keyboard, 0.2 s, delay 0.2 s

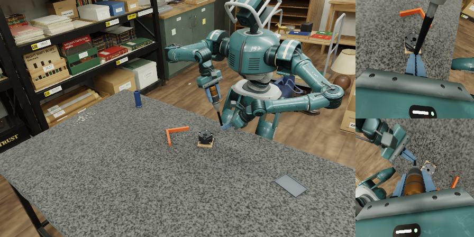R 130 631 1134, 23 96 -14, -86 14 -49, 38. L 177 786 1109, -66 67 33, 46 1 89, 2. Base. Camera 1671, -4 54 84, 100 7 0

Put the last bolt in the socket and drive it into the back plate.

R> x38 L> x2
